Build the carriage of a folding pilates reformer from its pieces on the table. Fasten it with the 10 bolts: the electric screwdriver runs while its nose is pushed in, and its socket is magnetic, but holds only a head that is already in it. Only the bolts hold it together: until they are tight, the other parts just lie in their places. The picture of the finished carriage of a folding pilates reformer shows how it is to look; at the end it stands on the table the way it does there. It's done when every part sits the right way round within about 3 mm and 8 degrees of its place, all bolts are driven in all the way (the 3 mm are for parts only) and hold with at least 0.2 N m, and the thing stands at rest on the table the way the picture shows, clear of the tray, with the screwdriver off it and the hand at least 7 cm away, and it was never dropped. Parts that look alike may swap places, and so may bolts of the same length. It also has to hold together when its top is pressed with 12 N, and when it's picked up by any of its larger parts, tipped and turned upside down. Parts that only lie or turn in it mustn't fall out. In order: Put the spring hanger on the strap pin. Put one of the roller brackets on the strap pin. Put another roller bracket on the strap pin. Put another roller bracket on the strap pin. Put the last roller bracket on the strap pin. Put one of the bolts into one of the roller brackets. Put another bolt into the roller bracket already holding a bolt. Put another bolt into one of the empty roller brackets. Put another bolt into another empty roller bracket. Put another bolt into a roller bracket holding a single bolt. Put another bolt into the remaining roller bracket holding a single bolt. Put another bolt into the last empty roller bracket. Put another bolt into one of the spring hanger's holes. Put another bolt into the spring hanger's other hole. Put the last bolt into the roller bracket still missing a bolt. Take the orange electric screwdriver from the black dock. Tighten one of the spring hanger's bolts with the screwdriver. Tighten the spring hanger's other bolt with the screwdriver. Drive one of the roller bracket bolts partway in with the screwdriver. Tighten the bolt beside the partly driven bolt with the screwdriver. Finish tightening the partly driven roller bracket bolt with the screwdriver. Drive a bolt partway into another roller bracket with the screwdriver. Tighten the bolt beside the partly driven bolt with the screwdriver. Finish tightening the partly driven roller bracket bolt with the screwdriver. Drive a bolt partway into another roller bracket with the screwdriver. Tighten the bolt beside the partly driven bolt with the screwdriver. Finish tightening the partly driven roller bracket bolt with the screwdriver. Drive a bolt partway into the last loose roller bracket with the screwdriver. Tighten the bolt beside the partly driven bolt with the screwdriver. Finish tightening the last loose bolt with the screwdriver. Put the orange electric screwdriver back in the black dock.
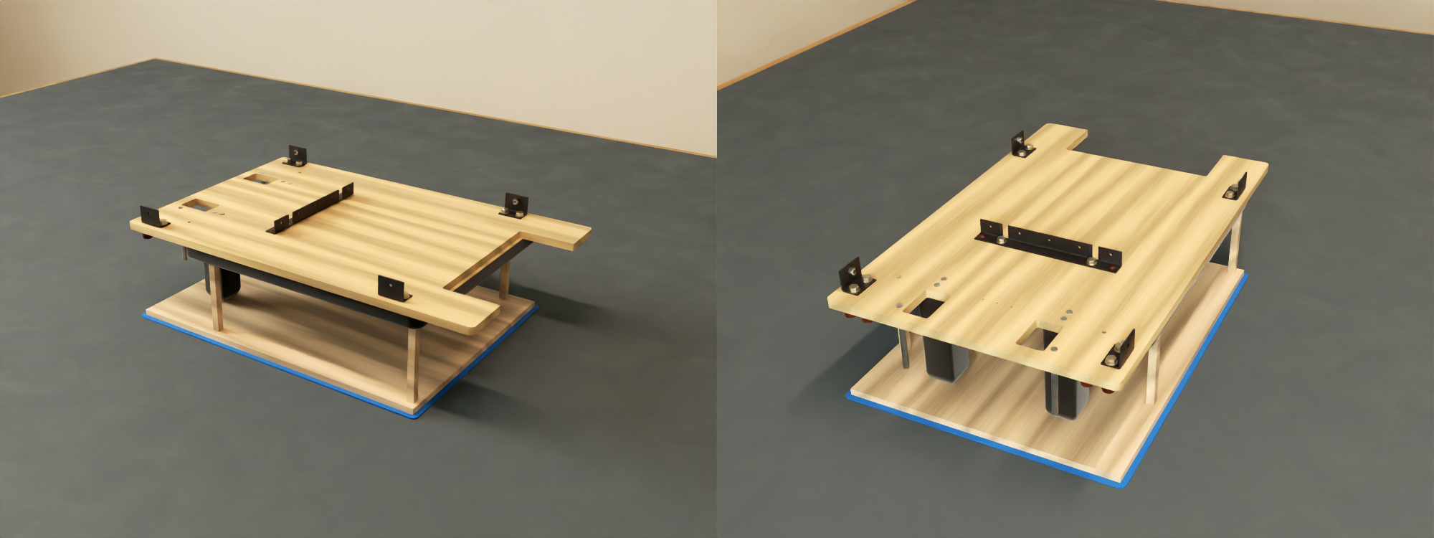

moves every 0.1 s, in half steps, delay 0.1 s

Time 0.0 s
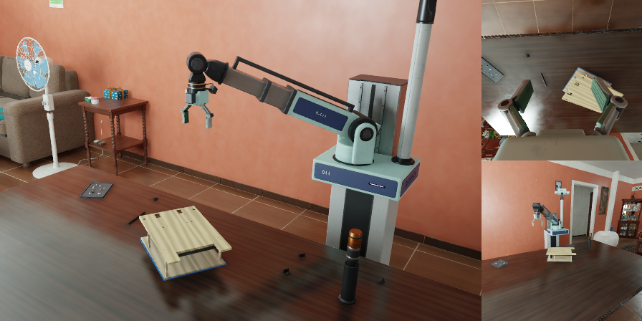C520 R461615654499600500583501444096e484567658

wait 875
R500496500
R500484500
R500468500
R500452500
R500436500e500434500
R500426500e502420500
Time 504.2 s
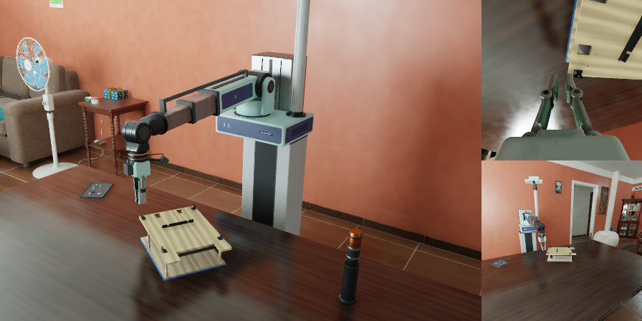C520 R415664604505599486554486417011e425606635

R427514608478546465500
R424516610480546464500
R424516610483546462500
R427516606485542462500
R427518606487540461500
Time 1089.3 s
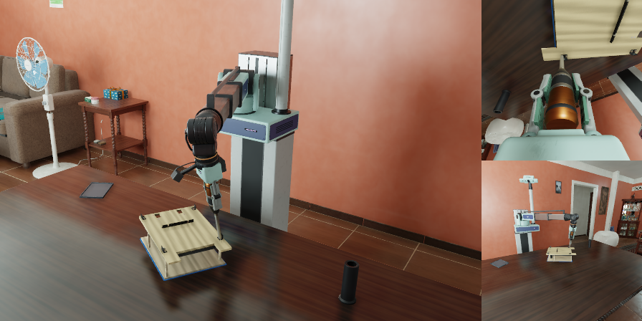C520 R481642552515597517454492588034e477587567

hold
R500504500
R500498500
hold
R500498500
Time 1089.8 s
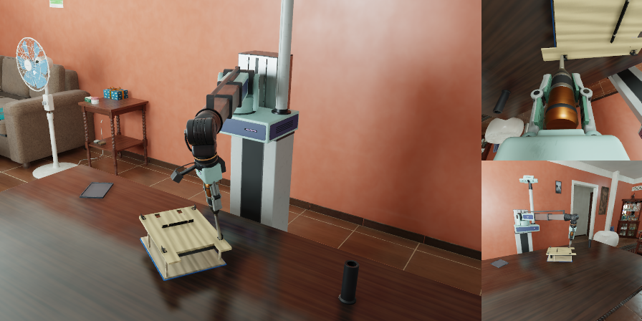C520 R481642552515597517454492588034e476587567

hold
hold
hold
hold
hold
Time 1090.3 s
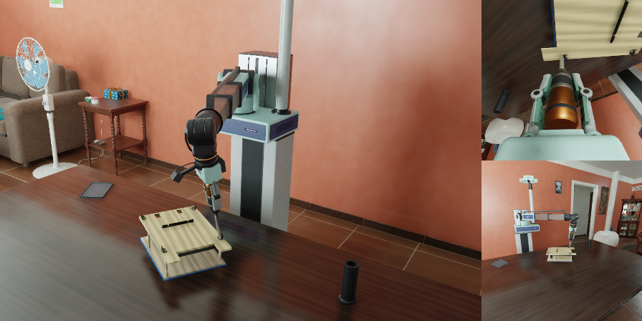C520 R481642552515597517454492588034e477587567

hold
hold
R504498503498500502500
R507496507493500505500
R515494517486500512500
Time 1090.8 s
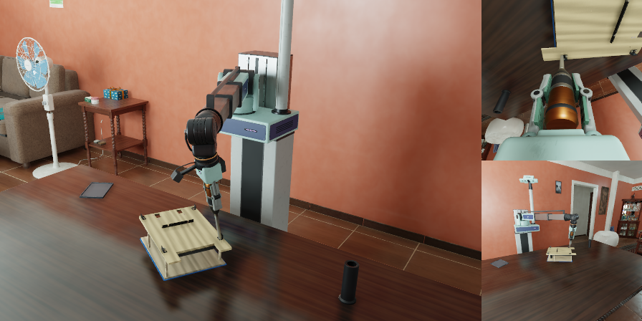C520 R481642553514598517454492588034e477587567

R520494524481500515500
R523494529478500518500
R523494527478500518500
R518496522483500513500
R512496514488500508500
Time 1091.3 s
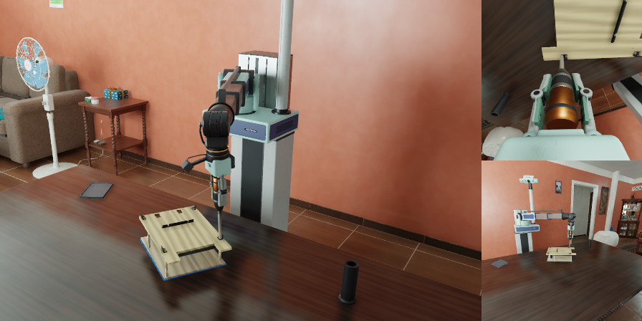C520 R485641557504600503455499589034e485585579

hold
hold
R502498502500500502500
hold
hold
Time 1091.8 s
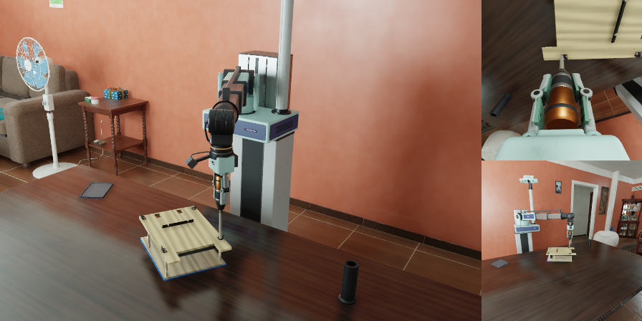C520 R486641559501600500455501589034e488585584

R500498500
hold
hold
R500500500
R500502500
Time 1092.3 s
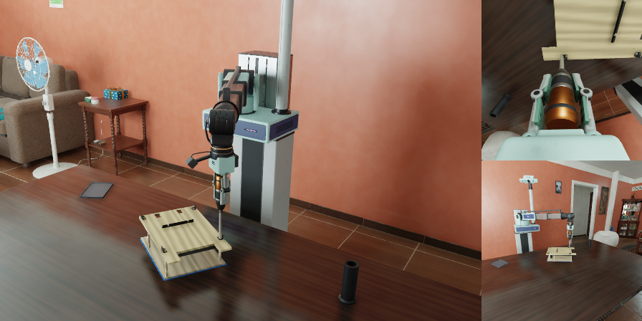C520 R486641559501600500455501589034e488585584

R500504500
hold
R500506500
R500508500
hold
hold
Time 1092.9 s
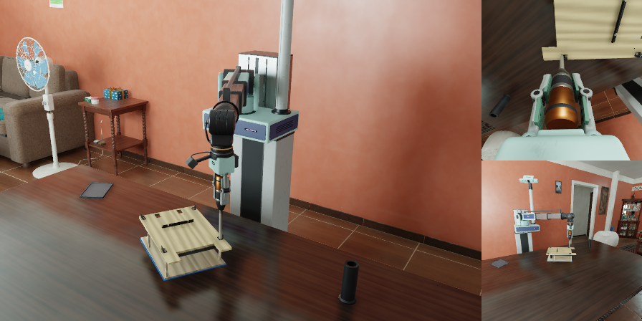C520 R486642559501600500455501589034e488586583

R500506500
R500508500
hold
hold
hold
R500508500
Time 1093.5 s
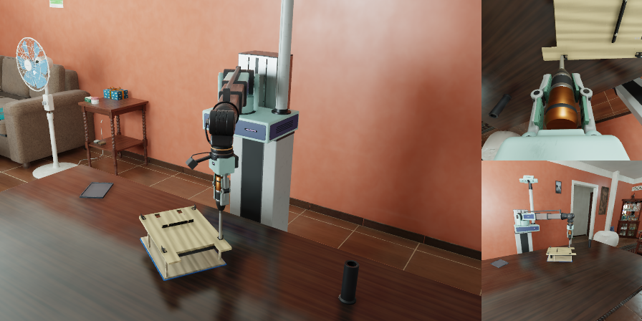C520 R486642559501600500455501589034e488586584

hold
hold
R500508500
hold
R500508500
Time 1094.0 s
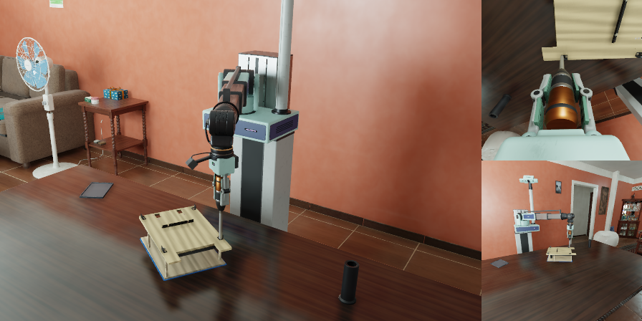C520 R486642559501600499455501589034e488586584

hold
R500510500
hold
hold
hold
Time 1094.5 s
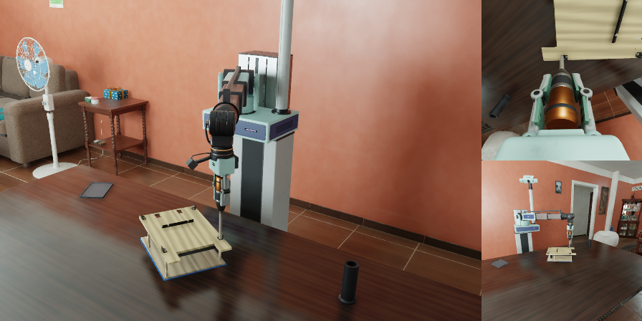C520 R486642559501600499455501589034e488586584

hold
R500510500
hold
hold
hold
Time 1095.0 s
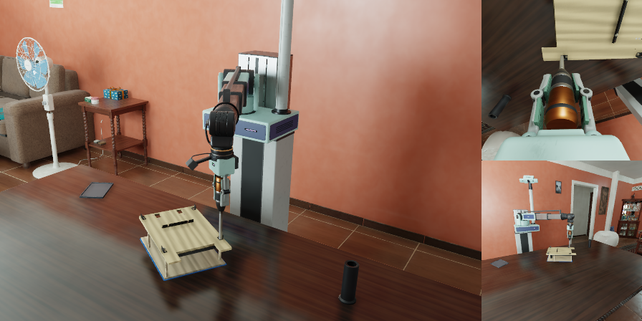C520 R486643559501600499455501589034e488586584

hold
hold
hold
hold
hold
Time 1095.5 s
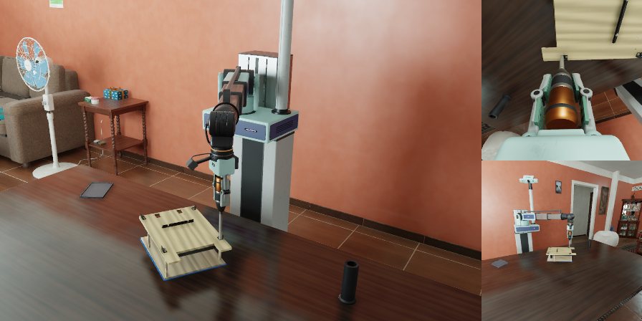C520 R486643559501600499455501589034e488587584

hold
hold
R500502500
R500498500
R500496500
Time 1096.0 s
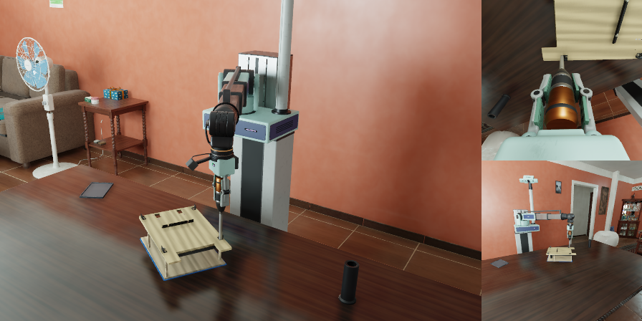C520 R486642559501600499454501589034e488586584

hold
hold
hold
hold
hold
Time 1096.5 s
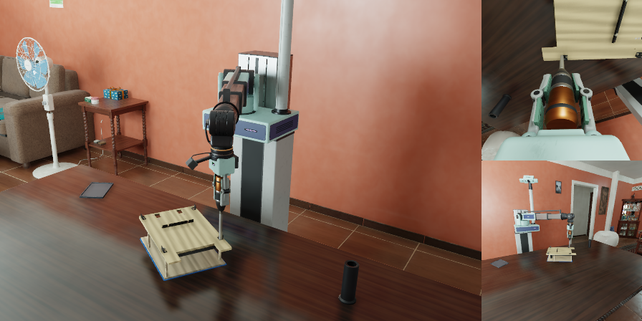C520 R486642559501600500455501589034e488586584

hold
hold
hold
hold
hold
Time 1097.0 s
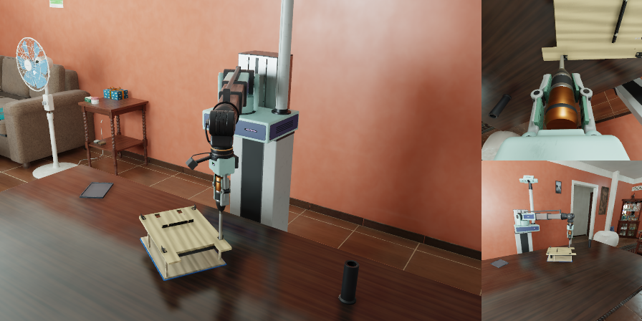C520 R486642559501600500455501589034e488586584

R500498500
R500494500
R497486504
R494478509
R491472515
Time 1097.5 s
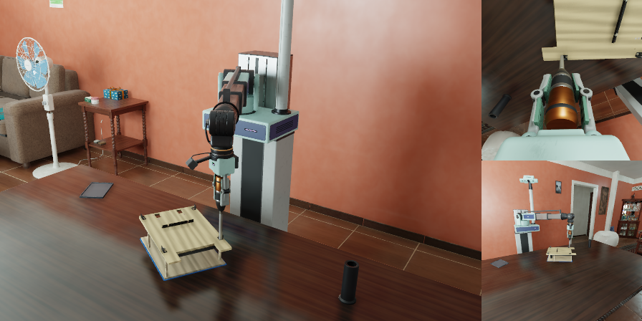C520 R486642559501600500455501589034e488586584

R490478520
R491492517
R494504509
R497510504
R500510500
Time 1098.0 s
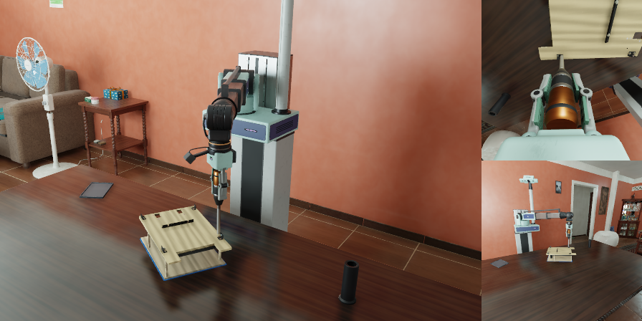C520 R484639562501600500455501589034e487583586

R500508500
hold
hold
hold
hold
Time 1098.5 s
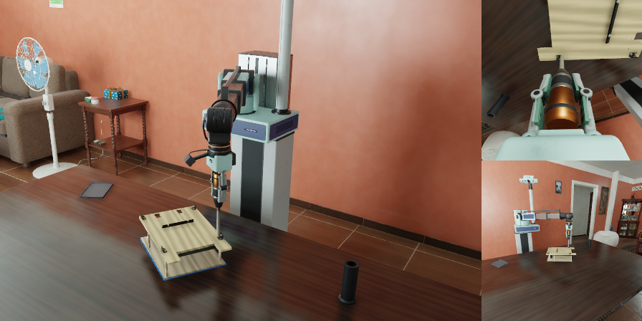C520 R484641562501600500455501589034e487585586

hold
hold
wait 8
R502498500
R504498501
hold
